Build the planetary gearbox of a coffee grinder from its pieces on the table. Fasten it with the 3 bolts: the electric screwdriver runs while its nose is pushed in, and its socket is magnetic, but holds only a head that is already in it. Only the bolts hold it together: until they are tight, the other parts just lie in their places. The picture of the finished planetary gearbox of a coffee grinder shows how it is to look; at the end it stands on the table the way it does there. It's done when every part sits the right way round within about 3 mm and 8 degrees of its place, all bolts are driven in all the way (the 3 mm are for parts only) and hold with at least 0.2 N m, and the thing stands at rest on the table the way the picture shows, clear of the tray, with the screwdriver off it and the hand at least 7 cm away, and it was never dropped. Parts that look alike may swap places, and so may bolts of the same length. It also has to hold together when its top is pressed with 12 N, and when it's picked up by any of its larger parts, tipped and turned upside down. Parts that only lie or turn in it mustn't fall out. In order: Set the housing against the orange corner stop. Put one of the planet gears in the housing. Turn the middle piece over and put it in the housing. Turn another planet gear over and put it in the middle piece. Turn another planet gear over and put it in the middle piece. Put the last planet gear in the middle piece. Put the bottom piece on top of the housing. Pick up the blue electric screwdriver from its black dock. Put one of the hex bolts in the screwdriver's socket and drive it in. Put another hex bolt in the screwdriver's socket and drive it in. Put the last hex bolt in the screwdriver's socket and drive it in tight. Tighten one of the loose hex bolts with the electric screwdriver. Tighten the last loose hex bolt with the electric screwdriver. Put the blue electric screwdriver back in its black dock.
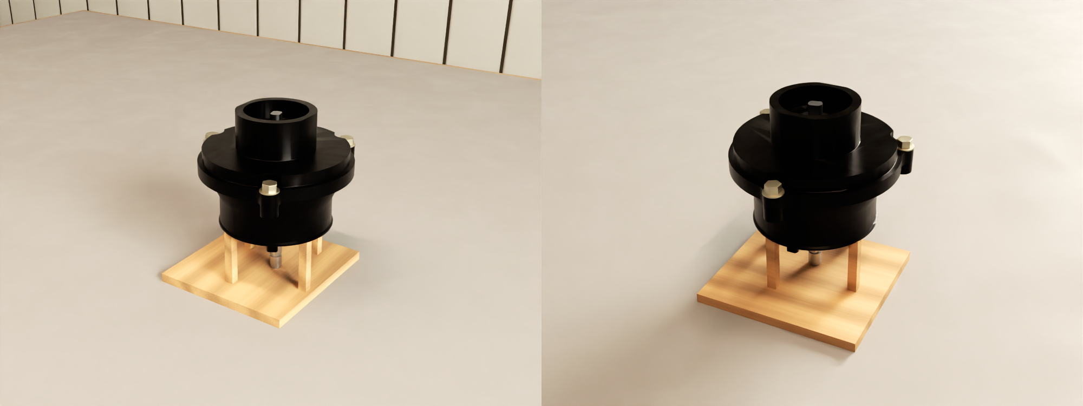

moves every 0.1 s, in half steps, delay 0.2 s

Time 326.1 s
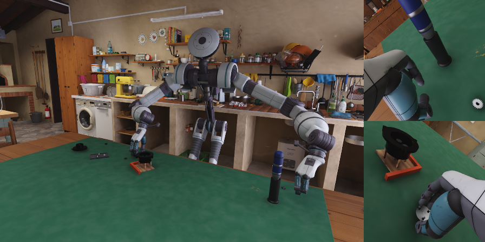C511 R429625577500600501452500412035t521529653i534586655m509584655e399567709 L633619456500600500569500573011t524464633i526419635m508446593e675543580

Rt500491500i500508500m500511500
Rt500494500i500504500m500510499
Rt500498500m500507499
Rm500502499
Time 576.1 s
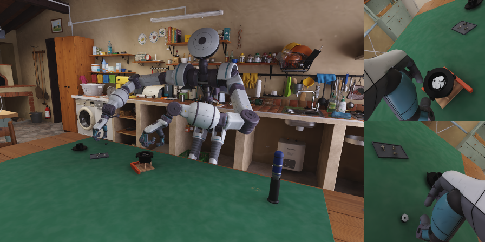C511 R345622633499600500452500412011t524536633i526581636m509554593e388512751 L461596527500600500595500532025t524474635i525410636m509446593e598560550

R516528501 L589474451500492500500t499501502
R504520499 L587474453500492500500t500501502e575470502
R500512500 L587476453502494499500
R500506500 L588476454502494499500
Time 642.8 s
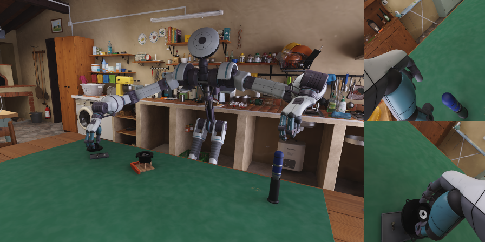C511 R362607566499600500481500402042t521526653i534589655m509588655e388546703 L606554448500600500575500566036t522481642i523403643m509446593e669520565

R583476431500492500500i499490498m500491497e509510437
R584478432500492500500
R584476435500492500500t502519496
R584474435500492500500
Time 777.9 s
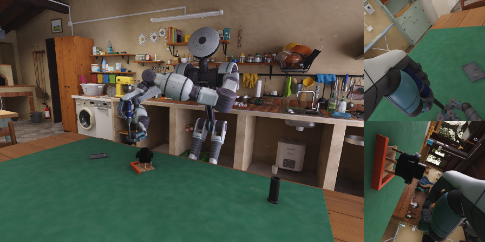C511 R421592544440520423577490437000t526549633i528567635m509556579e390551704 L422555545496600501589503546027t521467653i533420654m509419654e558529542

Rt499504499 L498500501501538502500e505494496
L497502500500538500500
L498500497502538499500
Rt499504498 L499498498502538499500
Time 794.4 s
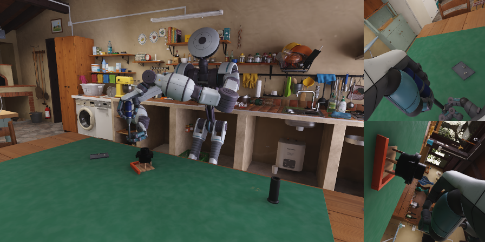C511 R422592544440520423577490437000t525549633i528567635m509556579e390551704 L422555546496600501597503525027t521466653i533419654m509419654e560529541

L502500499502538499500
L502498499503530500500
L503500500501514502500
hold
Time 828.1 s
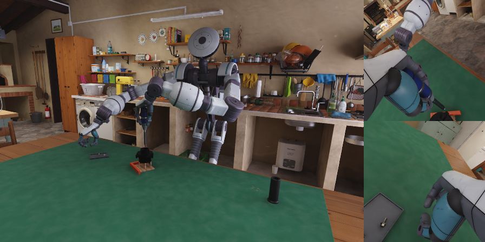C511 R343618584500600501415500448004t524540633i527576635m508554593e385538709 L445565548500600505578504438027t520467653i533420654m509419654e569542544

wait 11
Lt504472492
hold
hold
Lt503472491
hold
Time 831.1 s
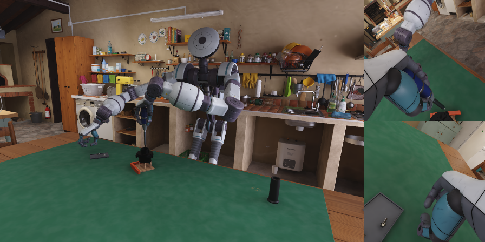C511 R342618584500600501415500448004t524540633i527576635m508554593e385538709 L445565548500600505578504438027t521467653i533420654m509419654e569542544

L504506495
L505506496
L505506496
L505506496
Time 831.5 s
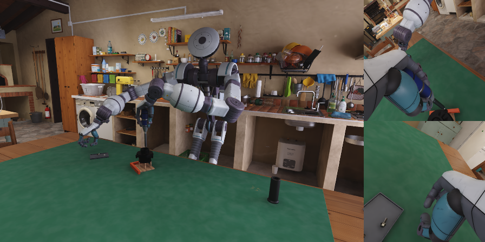C511 R343618584500600501415500448004t524540633i527576635m508554593e385538709 L446567546499600505578504438027t521467653i533420654m509419654e570543544

L503504498
L500504500
L497502500
L497502500
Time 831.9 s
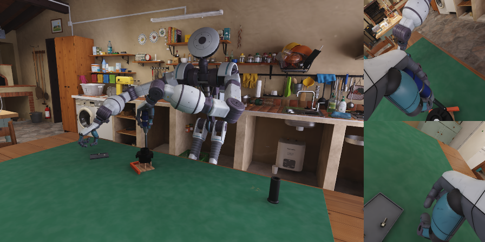C511 R343618584500600501415500448004t524540633i527576635m508554593e385538709 L447569545499600505578504438027t521467653i533420654m509419654e571544544

L498502501
hold
L498500501
L500500500
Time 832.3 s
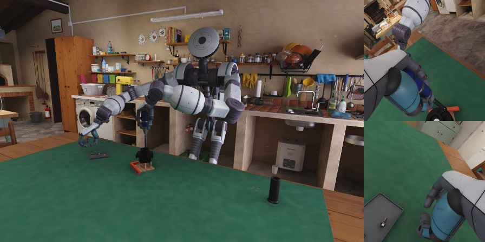C511 R342618584500600501415500448004t524540633i527576635m508554593e385538709 L446570545500600505578504438027t521467653i533420654m509419654e570544544

hold
L500498500
hold
hold
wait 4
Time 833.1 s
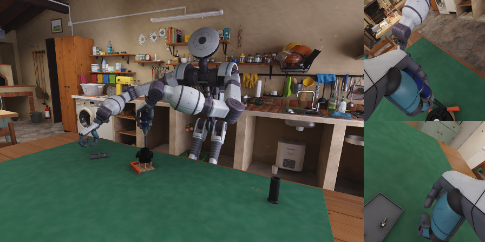C511 R343618584500600501415500448004t524540633i527576635m508554593e385538709 L446570545499600505578504438027t521467653i533420654m509419654e570544544

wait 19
L501498502t502472491
Li498513496
L503498500
L503498500
L504500502
hold
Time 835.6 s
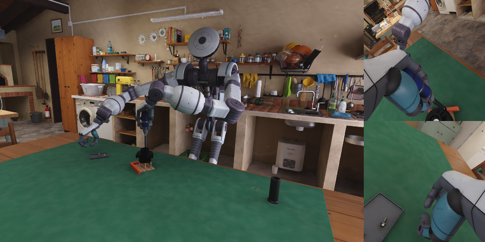C511 R343618584500600501415500448004t524540633i527576635m508554593e385538709 L446570546499600505578504438027t521467653i533420654m509419654e570544544

L503498500
hold
L500500500
L497498500
L496498498
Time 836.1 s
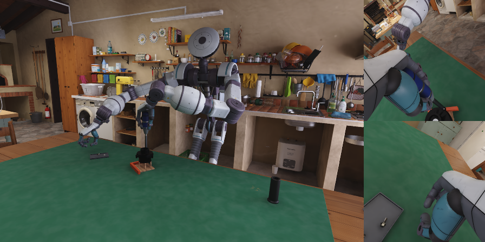C511 R343618584500600501415500448004t524540633i527576635m508554593e385538709 L447570546499600505578504438027t521467653i533420654m509419654e571545544

L496500498
hold
L500502500
hold
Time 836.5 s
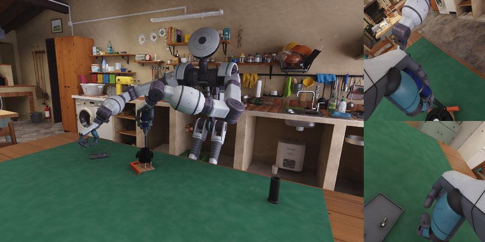C511 R343618584500600501415500448004t524540633i527576635m508554593e385538709 L446570545499600505578504438027t521467653i533420654m509419654e570544544

L500504500
L500498500
hold
hold
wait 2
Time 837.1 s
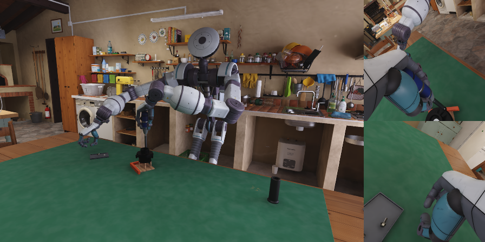C511 R343618584500600501415500448004t524540633i527576635m508554593e385538709 L446570545500600505578504438027t521467653i533420654m509419654e570544544

Lt503472491
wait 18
L498498501
L496498501
L494498499
L494498499
L497498502
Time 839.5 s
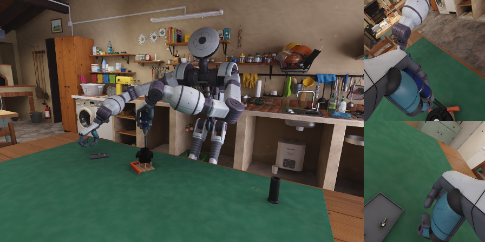C511 R343618584500600501415500448004t524540633i527576635m508554593e385538709 L446570546500600505578504438027t521467653i533420654m509419654e570544544

L499498506
L498498504
L496500498m500514494
L499500498
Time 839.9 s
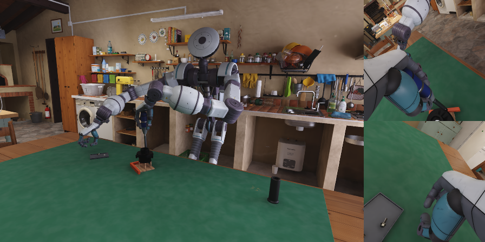C511 R343618584500600501415500448004t524540633i527576635m508554593e385538709 L445570546500600505578503438027t521466653i533419654m509419654e569544545

L505498504
L508498507
L507500502
L506500495
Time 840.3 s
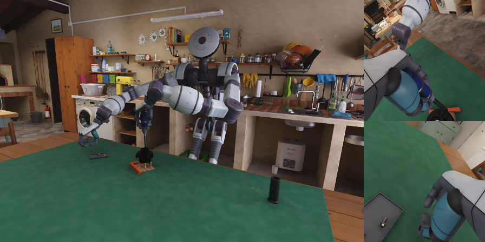C511 R342618584500600501415500448004t524540633i527576635m508554593e385538709 L445570546500600505578503438027t521466653i533419654m509419654e569544545

L504498492
L499498493
L494498499
L494498505
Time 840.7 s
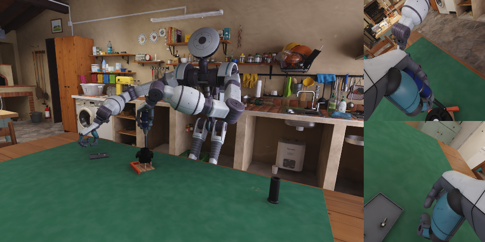C511 R343618584500600500415500448004t524540633i527576635m508554593e385538709 L446570546500600505578504438027t521466653i533420654m509419654e570545545

hold
L501498502
L502500499
L500504500
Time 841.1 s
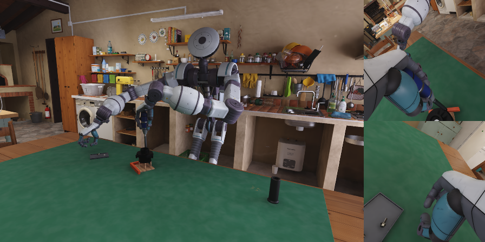C511 R342618584500600501415500448004t524540633i527576635m508554593e385538709 L445571546500600505578504438027t521466653i533419654m509419654e569545545

L500504500
L500504500
L500504500
L500504500
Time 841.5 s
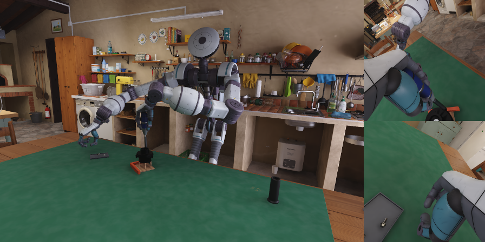C511 R343618584500600501415500448004t524540633i527576635m508554593e385538709 L445572546500600505578504438027t521466653i533419654m509419654e569545545

L500504500
hold
L500498500
hold
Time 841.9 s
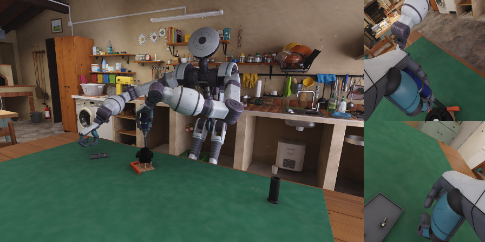C511 R343618584500600500415500448004t524540633i527576635m508554593e385538709 L445572546499600505578504438027t521466653i533420654m509419654e569545545

Lt503472491
hold
hold
hold
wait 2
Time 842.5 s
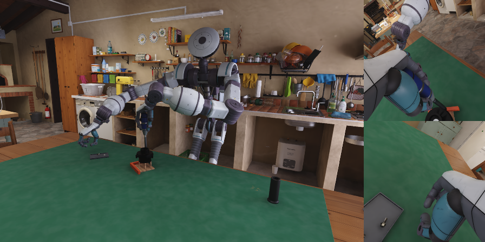C511 R343618584500600501415500448004t524540633i527576635m508554593e385538709 L445572546500600505578504438027t521466653i533419654m509419654e569545545

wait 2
Li499513496
hold
L500502500m499514494
L500504500
L500506500
L500508500
hold
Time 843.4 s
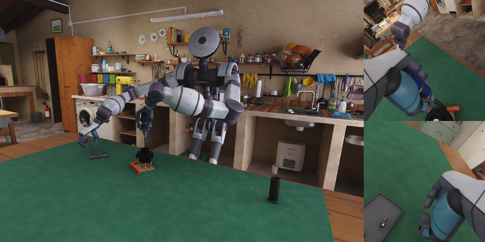C511 R343618584500600500415500448004t524540633i527576635m508554593e385538709 L445572546500600505578504438026t521466653i534420654m509419654e569546545

L500506500t503473491
L500508500
L503508500500500503500
L511508501499500508500
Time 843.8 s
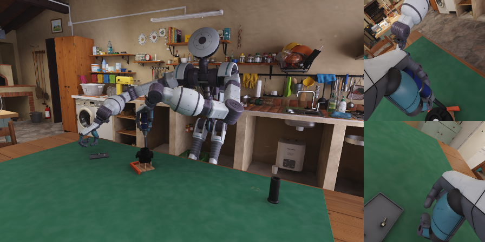C511 R343618584500600500415500448004t524540633i527576635m508554593e385538709 L445573546499600505578504438026t521466653i534420654m509419654e569546545

L520506500500500513500
L523508500501500514500t498473492i497514496m500512495
hold
L497506500502500499500
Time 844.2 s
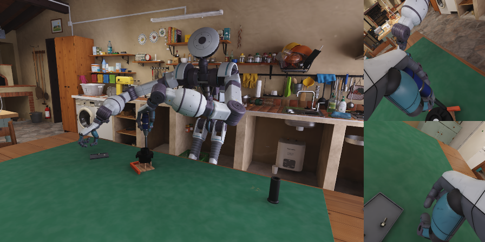C511 R342618584500600500415500448004t524540633i527576635m508554593e385538709 L447573546496600504578506438026t525466653i534419654m509420654e574548545

L479506499500500487500
L469506499500500480500
L466506499501500479500
L472506499501502482500t494473491
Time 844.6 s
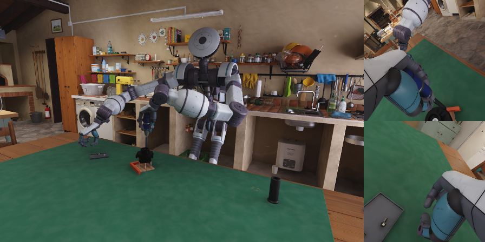C511 R343618584499600500415500448004t524540633i527576635m508554593e385538709 L448573546494600505578508438026t523466653i534419654m509419654e574548546

L483506498500502490500t492473491
L502506499500500503500
L513496500499500511500t499474492m500514494
L518498501500500513500t502474492m500515494
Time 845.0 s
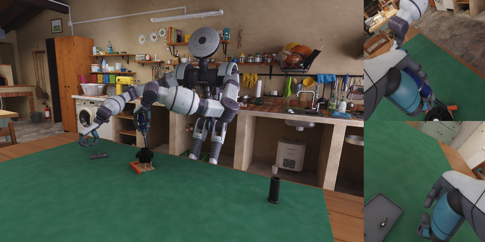C511 R342618584500600501415500448004t524540633i527576635m508554593e385538709 L443574546507600506578498438026t522466653i534419655m509418654e563543546

L516498501500500510500
hold
hold
hold
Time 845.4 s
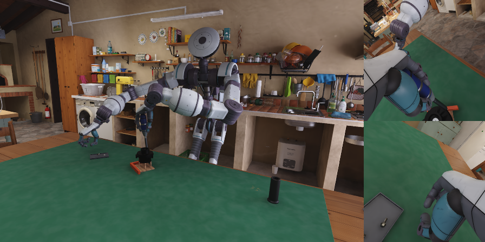C511 R343618584500600500415500448004t524540633i527576635m508554593e385538709 L445574546500600505578503438027t520466653i534419655m509418655e569546546

hold
Lt503474492
hold
hold
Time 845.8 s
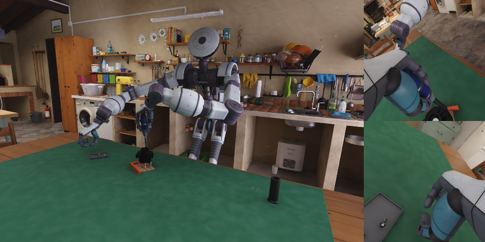C511 R342618584500600500415500448004t524540633i527576635m508554593e384538709 L445574546500600505578503438027t520466653i534419655m509418655e569547545

hold
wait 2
Lt503474492
hold
hold
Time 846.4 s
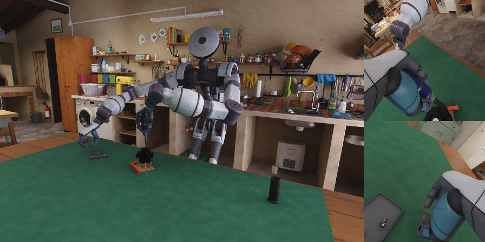C511 R343618584500600500415500448004t524540633i527576635m508554593e385538709 L445574546500600505578503438027t520466653i534419655m509418655e569547545

hold
Lt503474492
hold
Lm499516493
hold
Lt503474492
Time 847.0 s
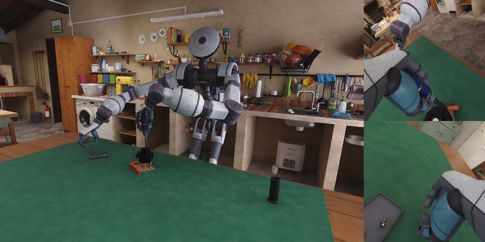C511 R343618584500600501415500448004t524540633i527576635m508554593e385538709 L445574546500600505578503438027t521466653i534419655m509418655e569546545

hold
hold
L500498500501498502500
L502498499501494502500
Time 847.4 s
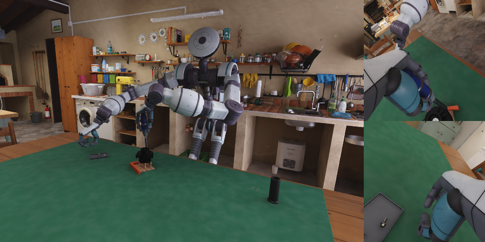C511 R343618584500600501415500448004t524540633i527576635m508554593e385538709 L445574546500600505578503438027t521466653i534419655m509418654e569546545

L500498500500492500500
L501498502498490501500
L500496503498498501500
L500494500501508502500
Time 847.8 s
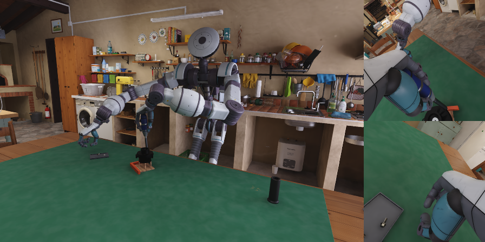C511 R343618584500600501415500448004t524540633i527576635m508554593e385538709 L446574545500600506580503441027t521466653i534419655m509418654e570547545

Lm499515494
L497494500500494500500
L500492500500494500500e509494495
L503492500500506503500
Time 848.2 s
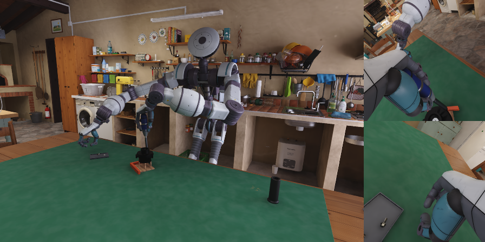C511 R343618584500600501415500448004t524540633i527576635m508554593e385538709 L446573545500600506579504439026t522466653i534419655m509418654e570547545

L501492502500506503500
L498492501500494500500
L497490500
L502488499501500502500
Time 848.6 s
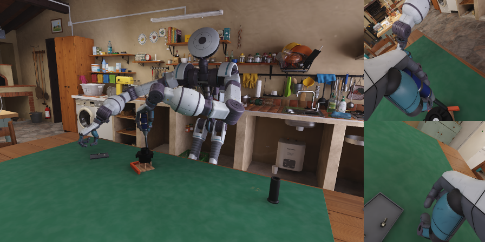C511 R343618584500600500415500448004t524540633i527576635m508554593e384538709 L446572546499600505579504439026t522466653i534419655m508419654e571546545

L503490500500504503500t501474492
L501494502
hold
hold
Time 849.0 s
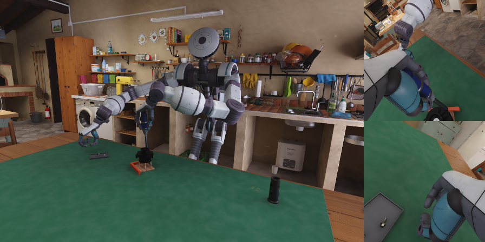C511 R342618584500600500415500448004t524540633i527576635m508554593e384538709 L446571545499600506581504441026t522466653i534419655m508419654e571545545

hold
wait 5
L500492500
L500482500
L500472500
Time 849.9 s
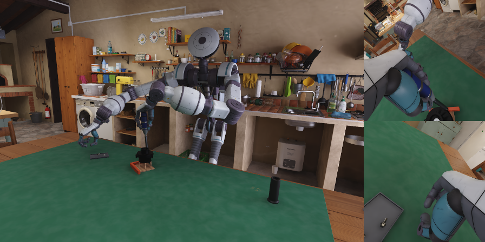C511 R343618584500600501415500448004t524540633i527576635m508554593e384538709 L446571545499600505580504441026t522466653i534419655m508419654e571545545

L500466500
L501466502
L501470502t500474492
L500480500
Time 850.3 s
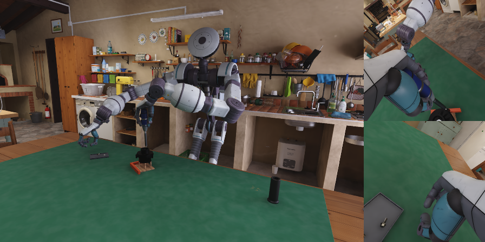C511 R343618584500600501415500448004t524540633i527576635m508554593e384538709 L446565545499600505580504441026t522466653i534419655m508419654e570544544

L500488500
Lt501474492
hold
hold
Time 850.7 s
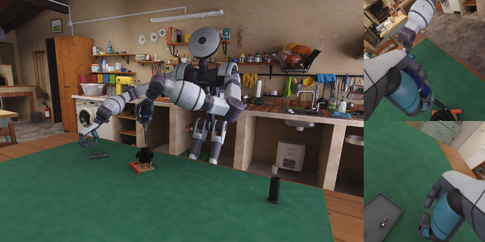C511 R342618584500600501415500448004t524540633i527576635m508554593e384538709 L446562546499600505580504441026t521466653i533420654m508419654e570542543

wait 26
Lt502474492
Li498514495
hold
hold
hold
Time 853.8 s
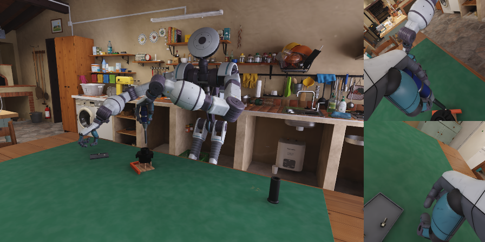C511 R343618584500600501415500448004t524540633i527576635m508554593e384538709 L446562546499600505580504441026t521466653i534420654m508419654e570542543

hold
hold
hold
hold
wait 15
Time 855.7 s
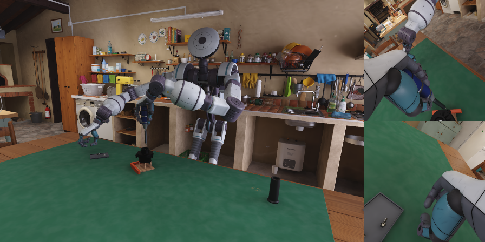C511 R343618584500600501415500448004t524540633i527576635m508554593e384538709 L446562546499600505580504441026t521466653i534420654m508419654e570542543

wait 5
Lm501514494
hold
Lm500514494
Lt502473492i497513496
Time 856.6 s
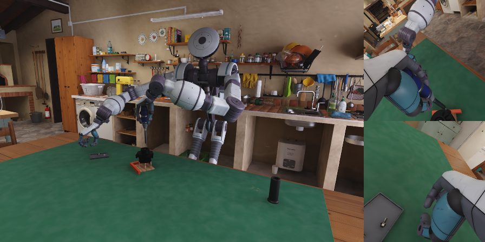C511 R343618584500600501415500448004t524540633i527576635m508554593e384538709 L446562546499600505580504441026t521466653i534420654m509419654e570542543

hold
hold
hold
hold
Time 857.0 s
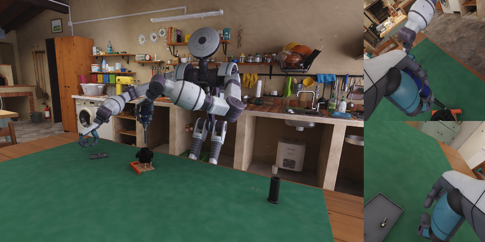C511 R343618584500600501415500448004t524540633i527576635m508554593e384538709 L446562546499600505580504441027t520467653i533420654m509419654e570542543

hold
hold
Lt503473492
hold
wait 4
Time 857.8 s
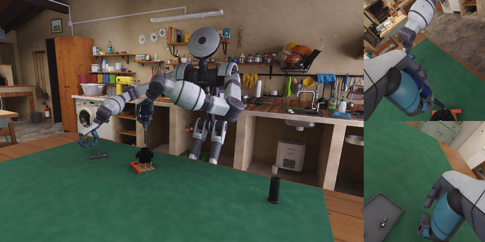C511 R343618584500600501415500448004t524540633i527576635m508554593e384538709 L446562546499600505580504441027t521467653i533420654m509419654e570542543

hold
hold
Lm500513495
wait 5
Lt501472491
hold
hold
hold
hold
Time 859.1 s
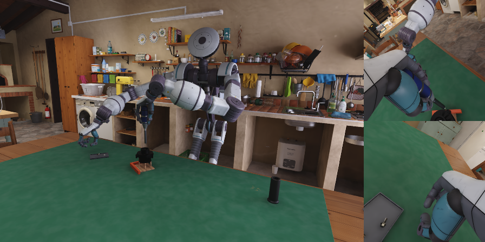C511 R343618584500600501415500448004t524540633i527576635m508554593e384538709 L446562546499600505580504441027t521467653i533420654m509419654e570542543

hold
hold
Lt502472492
hold
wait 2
